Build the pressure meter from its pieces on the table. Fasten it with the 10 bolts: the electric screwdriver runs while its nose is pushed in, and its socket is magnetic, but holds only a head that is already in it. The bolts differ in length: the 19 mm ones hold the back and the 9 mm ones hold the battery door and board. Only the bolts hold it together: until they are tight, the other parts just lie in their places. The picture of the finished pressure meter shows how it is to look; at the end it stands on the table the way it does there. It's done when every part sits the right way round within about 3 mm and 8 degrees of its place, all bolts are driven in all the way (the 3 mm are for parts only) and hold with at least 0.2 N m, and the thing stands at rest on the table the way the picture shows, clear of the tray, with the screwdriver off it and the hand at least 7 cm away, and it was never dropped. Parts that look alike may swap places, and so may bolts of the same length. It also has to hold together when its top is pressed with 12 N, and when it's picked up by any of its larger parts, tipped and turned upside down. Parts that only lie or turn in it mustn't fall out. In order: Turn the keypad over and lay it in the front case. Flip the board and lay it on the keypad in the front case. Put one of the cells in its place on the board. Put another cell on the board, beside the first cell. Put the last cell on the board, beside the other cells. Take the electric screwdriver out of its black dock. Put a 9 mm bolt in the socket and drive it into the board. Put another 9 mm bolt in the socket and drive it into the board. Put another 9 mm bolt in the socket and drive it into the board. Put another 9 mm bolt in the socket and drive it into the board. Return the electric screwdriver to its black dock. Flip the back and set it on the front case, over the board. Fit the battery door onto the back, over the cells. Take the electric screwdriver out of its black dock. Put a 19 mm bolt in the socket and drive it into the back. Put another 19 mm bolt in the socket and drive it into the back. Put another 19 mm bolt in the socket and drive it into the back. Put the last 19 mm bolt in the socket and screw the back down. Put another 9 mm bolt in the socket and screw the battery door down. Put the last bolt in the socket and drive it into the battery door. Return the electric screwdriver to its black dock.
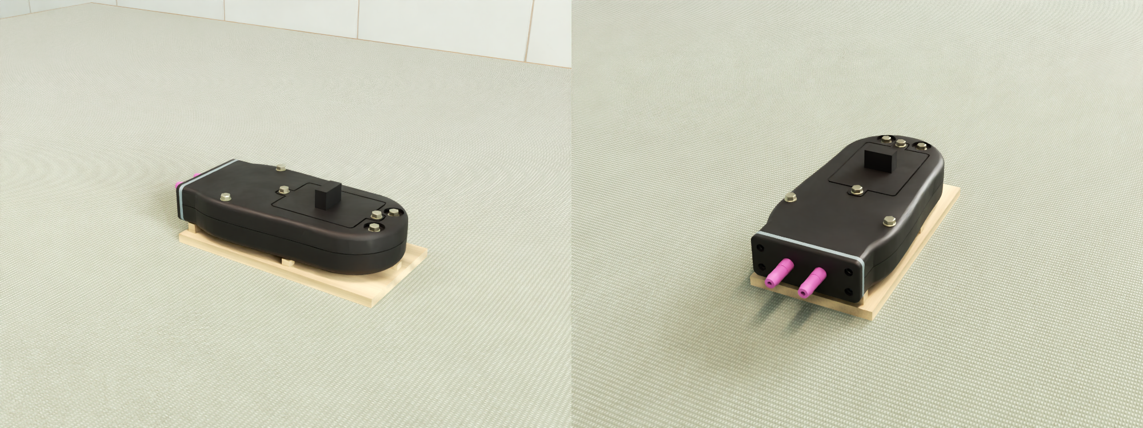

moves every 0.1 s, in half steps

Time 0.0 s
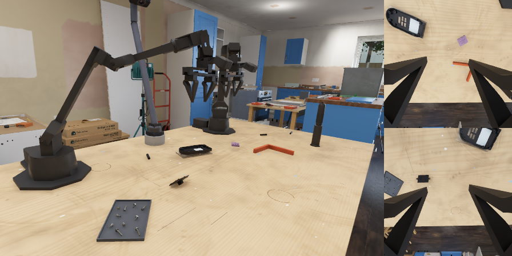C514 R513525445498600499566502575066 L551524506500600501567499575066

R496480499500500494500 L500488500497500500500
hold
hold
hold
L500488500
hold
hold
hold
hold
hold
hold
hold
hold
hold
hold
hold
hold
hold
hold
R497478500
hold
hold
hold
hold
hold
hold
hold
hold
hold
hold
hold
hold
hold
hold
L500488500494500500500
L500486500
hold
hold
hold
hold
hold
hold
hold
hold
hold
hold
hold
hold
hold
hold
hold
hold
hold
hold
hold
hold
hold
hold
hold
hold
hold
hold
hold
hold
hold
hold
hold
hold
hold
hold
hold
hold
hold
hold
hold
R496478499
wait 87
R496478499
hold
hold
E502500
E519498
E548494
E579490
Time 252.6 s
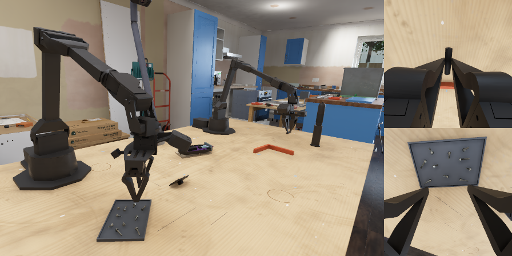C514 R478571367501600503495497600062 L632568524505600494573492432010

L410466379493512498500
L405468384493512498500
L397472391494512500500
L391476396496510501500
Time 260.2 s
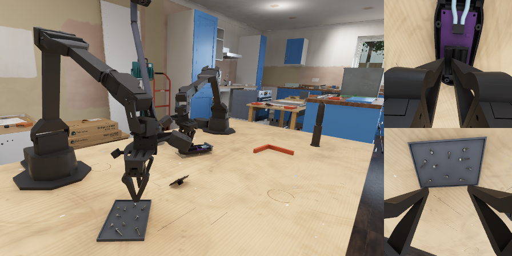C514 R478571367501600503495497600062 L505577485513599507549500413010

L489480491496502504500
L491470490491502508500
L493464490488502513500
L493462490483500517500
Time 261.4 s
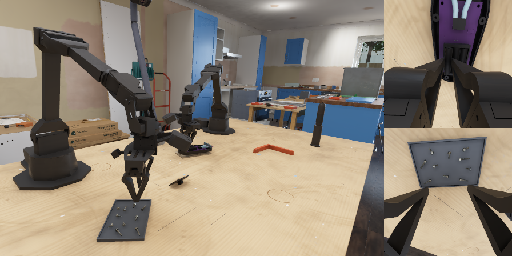C514 R478571367501600503495497600062 L504578484499600500549500413010

L495460494
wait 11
L496468493493500504500
L496474493494500503514
L496474493494500503505
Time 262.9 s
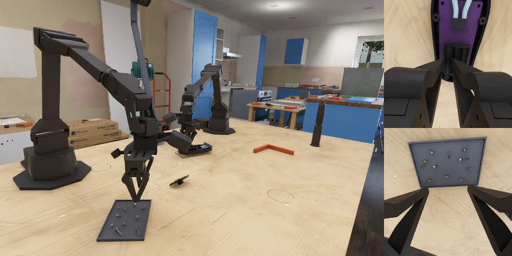C514 R478571367501600503495497600062 L504578484498600500549500413012

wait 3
L496462490493500504500
L496448487490500504500
L496436487488498505500
L501424486490496507540
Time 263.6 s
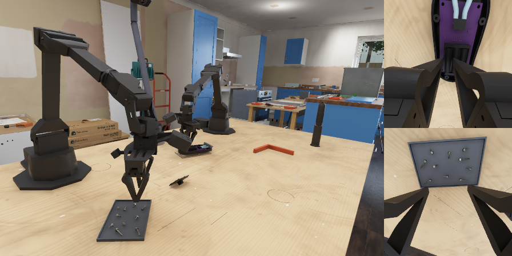C514 R478571367501600503495497600062 L504578484499600500549501413015

L514414482490486509540
L532408479491474514540
L558412478495456518537
L582418478497440524500
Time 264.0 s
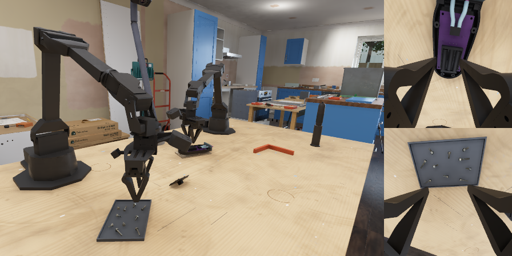C514 R478571367501600503495497600062 L508572483495600501558504418041

L605424476498426528500
L622432477498414531500
L630436480500408533500
L634434482498406534500
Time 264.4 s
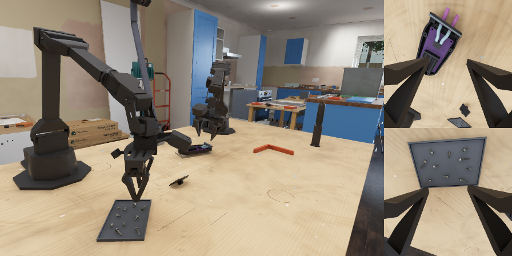C514 R478571367501600503495497600062 L524567480481598500585516450060

L634432488499406535500
L635432492499406535500
L636432496498406537500
L636430502497406535500
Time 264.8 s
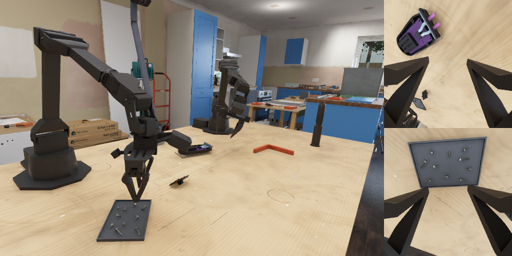C514 R478571367501600503495497600062 L545563479466594491594534498060

L636428508497406535500
L634428512495406537500
L635426519495406537500
L635426525494406538500
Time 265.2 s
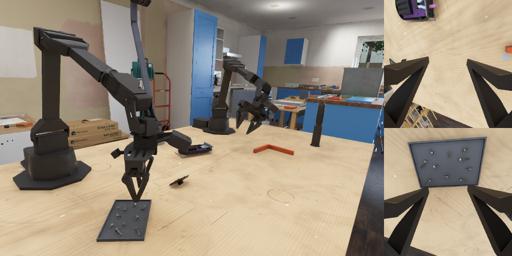C514 R478571367501600503495497600062 L565557481457587474575550544060

L634426530494408538500
L633430534492412536500
L628434538492416536500
L624438542492418536500
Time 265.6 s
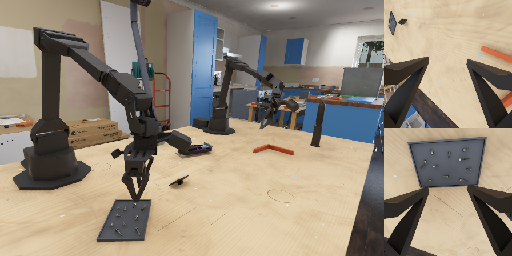C514 R478571367501600503495497600062 L585551485457578454534561571060

L618442545492422536500
L615448548491424535500
L612452553491426535500
L610454557489428536500
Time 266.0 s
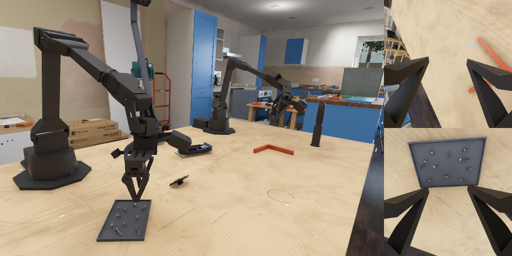C514 R478571367501600503495497600062 L603548492464569438490563577060

L610454563489428536500
L608452567487428536500
L606452571485428535500
L605452578484428536500
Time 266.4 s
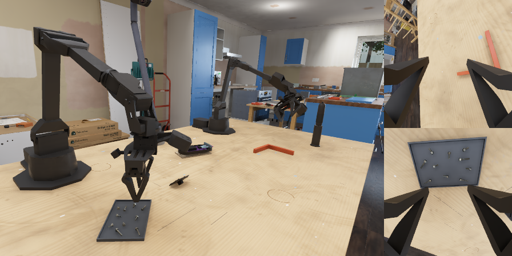C514 R478571367501600503495497600062 L618546500474562426453559566060

L602454584482430534500
L601454589482430534500
L598454595480430534500
L595452600478430533500
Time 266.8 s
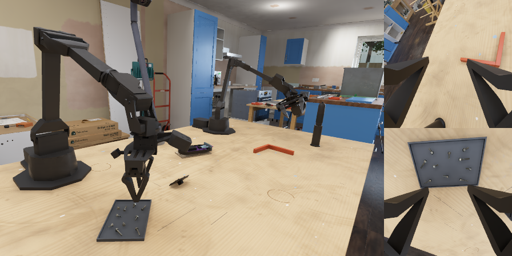C514 R478571367501600503495497600062 L635543514493552415418546534060

L590452607475432533500
L587454613476432533500
L583454617473432532500
L578456621471432531500
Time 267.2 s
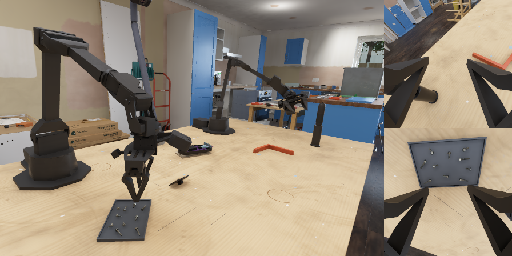C514 R478571367501600503495497600062 L649541531515543411404528498060

L572456623470434529500
L567460620470438527500
L558476598473446524500
L553492571478456520500
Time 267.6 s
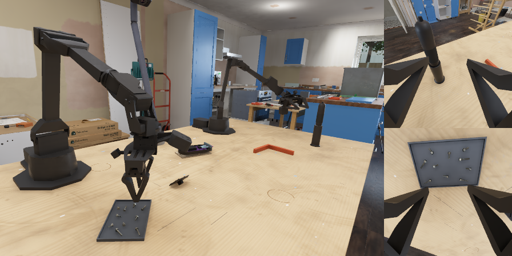C514 R478571367501600503495497600062 L659539546534536413406509467060

L545496532484470512500
L540500502
L531504486494490503500
L524496479497496497500
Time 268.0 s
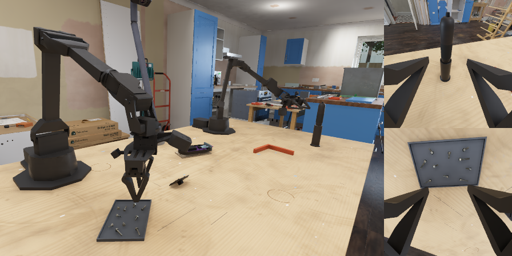C514 R478571367501600503495497600062 L666541552545533417413498452060

L515486484
L508478491
hold
hold
hold
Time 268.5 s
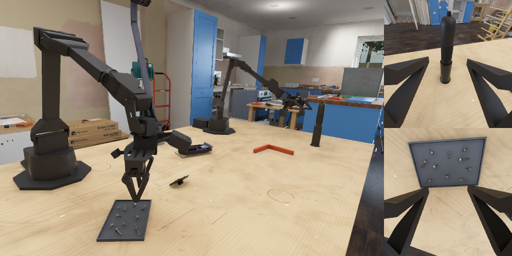C514 R478571367501600503495497600062 L667541550546532417413498451060

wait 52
L501480499
hold
hold
hold
hold
hold
hold
hold
hold
hold
hold
hold
hold
hold
hold
hold
hold
hold
hold
hold
hold
hold
hold
hold
hold
hold
hold
hold
hold
hold
hold
hold
hold
hold
hold
hold
hold
hold
hold
hold
hold
L503482497
L509486492
L516490485
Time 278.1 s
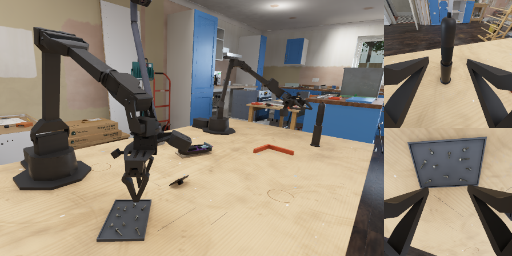C514 R478571367501600503495497600062 L667541550546532417413498451060

L526496472
L532502461
L537506451
L539508444
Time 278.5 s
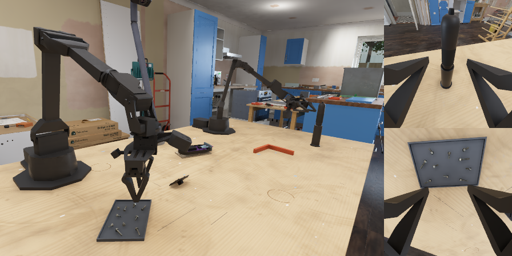C514 R478571367501600503495497600062 L671543544546532417413498451060

L537508443
L533506447
L528502453
L523498460
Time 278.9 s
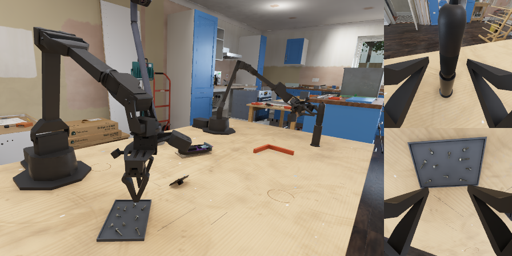C514 R478571367501600503495497600062 L675547537546533417413498451060

L520494469
L519492473
L517490480
L514488485
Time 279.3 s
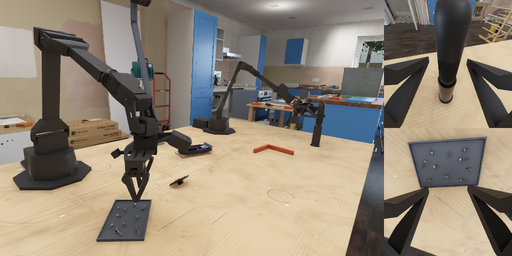C514 R478571367501600503495497600062 L677548533546533417413498451060

hold
hold
hold
L509482495497500497460
L507482496497500497460
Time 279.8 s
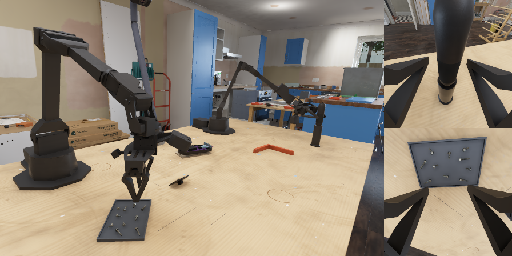C514 R478571367501600503495497600062 L677548533546533417413498451058

L507482496497500497460
L506482495499500496460
L506482495499500496460
hold
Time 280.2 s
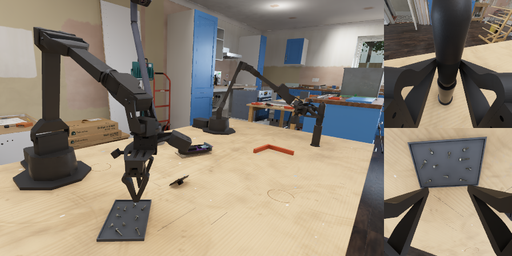C514 R478571367501600503495497600062 L677548533546533417413498451032

L506482497
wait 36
L506478497
L506458497496500490500
L504434496495500486500
L502418496
L500404494
L500386494494500484500
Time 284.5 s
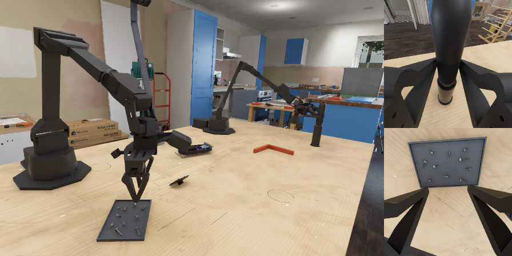C514 R478571367501600503495497600062 L677548533545533417413497451032

L497370494
L499360496
L496350496494502484500
L495340497
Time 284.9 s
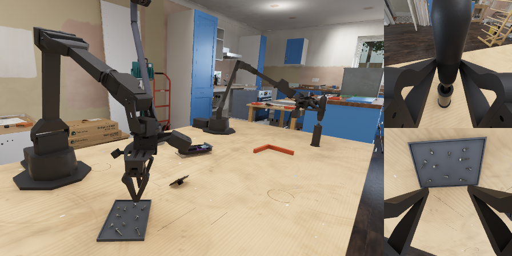C514 R478571367501600503495497600062 L677538532545532417413497451032

L490332495
L484330488495504483500
L473334476495506483500
L457348452495512483500
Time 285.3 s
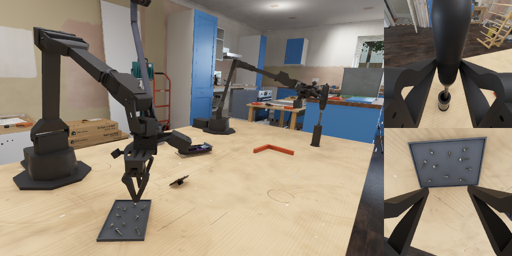C514 R478571367501600503495497600062 L677525531545531416413496452032

L442362432495516483500
L424378409494522484500
L410390396494524484500
L399396389492526485500
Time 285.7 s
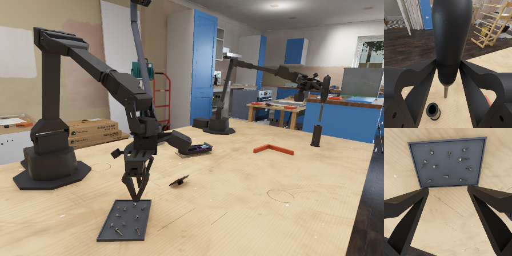C514 R478571367501600503495497600062 L669514519537531412408498460032

L392400388492528485500
L387402392491528487500
L384402397489526485500
L381402405489526485500
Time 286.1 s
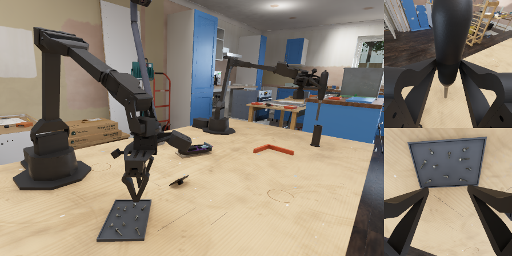C514 R478571367501600503495497600062 L655510502524530408403497474032

L378402411488526487500
L372402416488528487500
L368402422487528488500
L362402427487528488500
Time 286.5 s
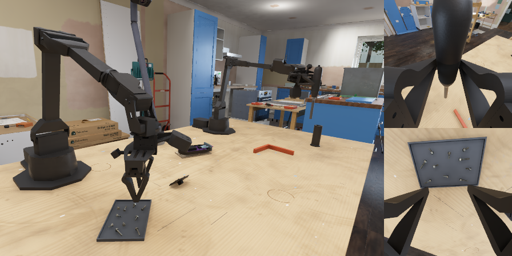C514 R478571367501600503495497600062 L640506489512529405401498486032

L361402434487526488500
L359406441488526489500
L359410444488526492500
L357416448488528492500
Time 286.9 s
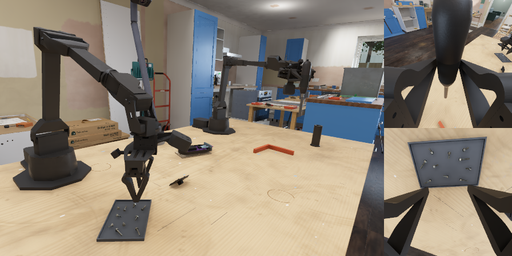C514 R478571367501600503495497600062 L621502477499528404400498501032

L357424451488528495500
L357444448492528497500
L359462444496528501500
L357472445496528501500
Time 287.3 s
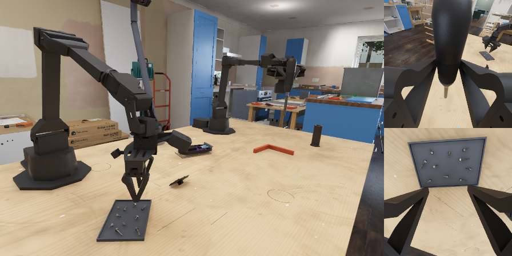C514 R478571367501600503495497600062 L598500467482529406402496518032

L356478449497528503500
L354484456497528503500
L353480465497528503500
L351474472497528503500
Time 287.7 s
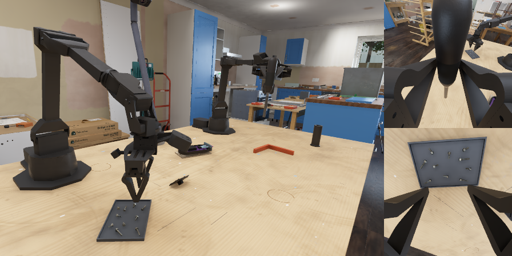C514 R478571367501600503495497600062 L579501460469530410405494531032

L351472477497526503500
L349472484497526503500
L348474491497526503500
L353482500498526504500
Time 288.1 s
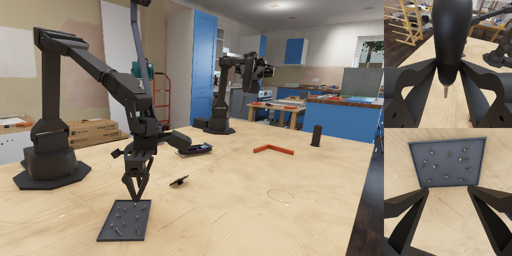C514 R478571367501600503495497600062 L554502457454531417411491545032

L362492505501526504500
L383500508500522503500
L408504508500516503500
L439506506
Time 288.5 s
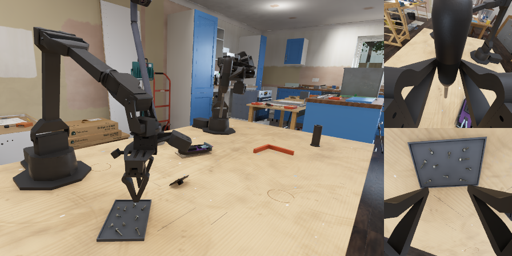C514 R478571367501600503495497600062 L535503457444532424418489556032

L464504505497506503500
L483498502497502503500
hold
L496476504494500503500
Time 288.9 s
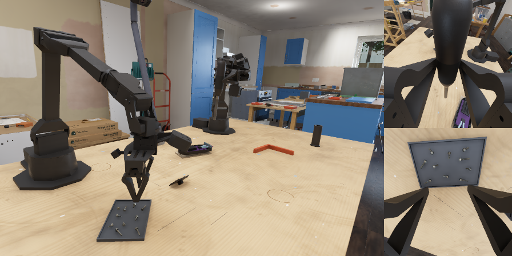C514 R478571367501600503495497600062 L531506458442533425419489558032

L497462508491500502500
L497458508
L498458510
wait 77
R495492497496506487493
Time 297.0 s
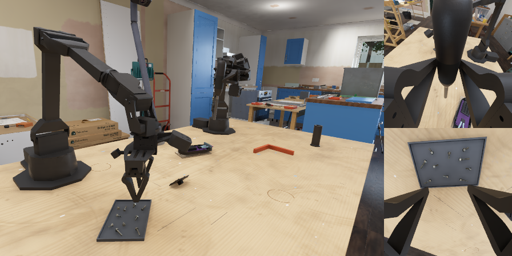C514 R478571367501600503495497600062 L531506458442532425419489558032

R475504496496514471500
R456516493495524461500
R444522491494530457493
R449522491493528466500
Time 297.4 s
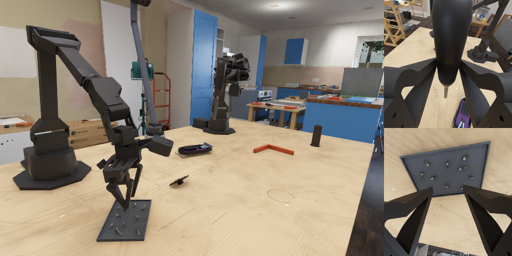C514 R472577367516599502505497600048 L531506458442532425419489558032

R468514494496520477493
R488502495
R499490496496504493493
hold
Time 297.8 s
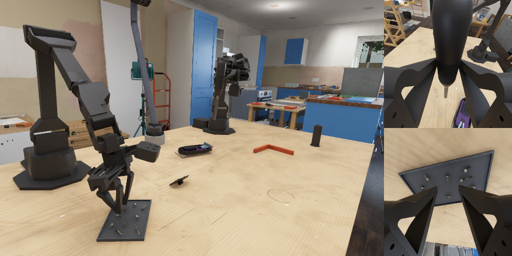C514 R469580366522598501511497599034 L531506458442532425419489558032

R504482496496500496493
hold
R504482496496500496493
hold
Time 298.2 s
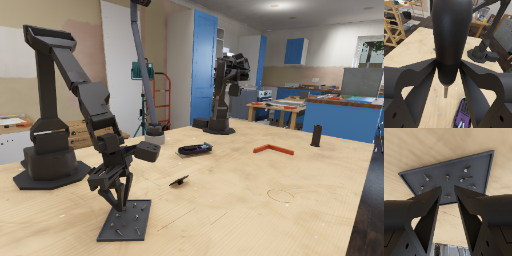C514 R469580366522598501511497599020 L531506458442532425419489558032

R504482496496500496493
hold
R504482496496500496496
hold
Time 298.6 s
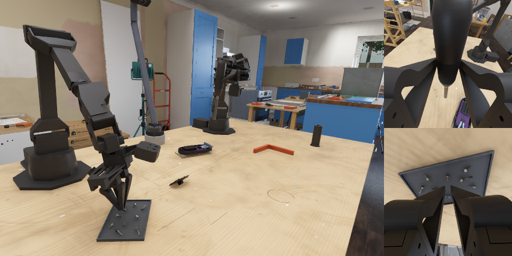C514 R469580367522598501511497599009 L531506458442532425419489558032

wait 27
R503488497
R501498499497500497500
R499508499499500499500
R497514500
R494520500500502500500
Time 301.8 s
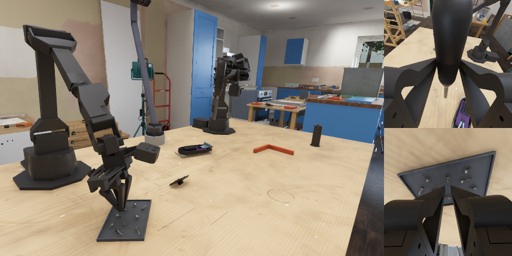C514 R468581366522598500511497599009 L531506458442532425419489558032

R493522501
R494522500
R494520500
R497516500
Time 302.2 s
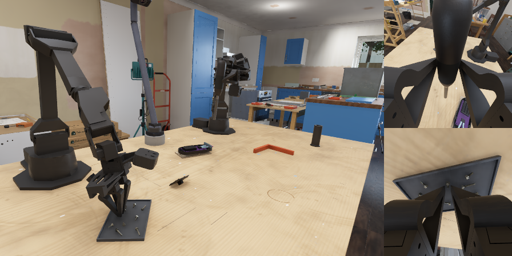C514 R468585367522598500512497599009 L531506458442532425419489558032

R499512499
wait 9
R503496497499500499500
R506484495496500496500
R507478493495500494491
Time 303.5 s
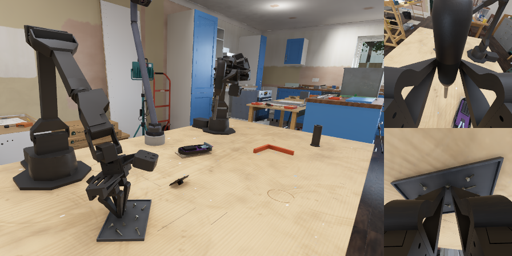C514 R468585367522598500512497599009 L531506458442532425419489558032

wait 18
R509478492
hold
hold
hold
hold
hold
hold
hold
hold
R512470492
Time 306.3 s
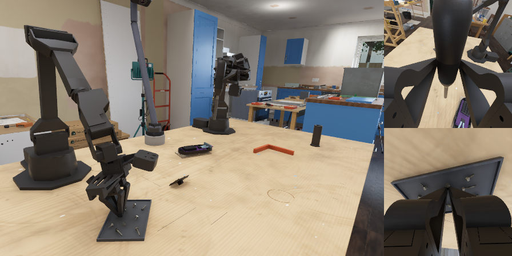C514 R468585367522598500512497599002 L531506458442532425419489558032

R513462491493500493500
R515446492493498493500
R516428494493496493500
R512418511492486497500
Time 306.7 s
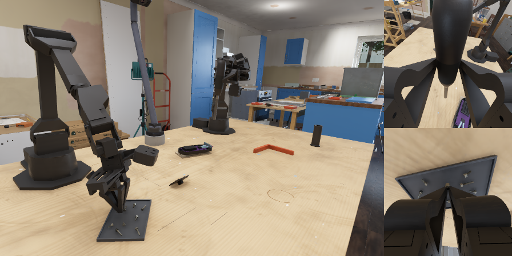C514 R468582367522598501511497599002 L531506458442532425419489558032

R508414530489474502500
R497426556485456511500
R487440579483440517500
R478458592479426524500
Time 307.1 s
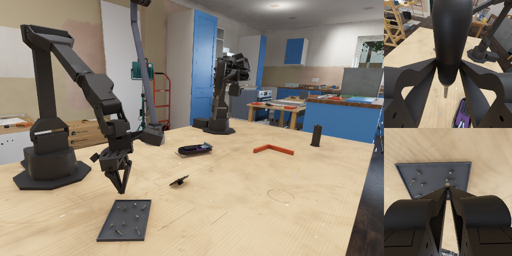C514 R466574376514599500488502599002 L531506458442532425419489558032

R466472600477416528500
R459478595474412531500
R454478587471410531500
R453476574469412528500
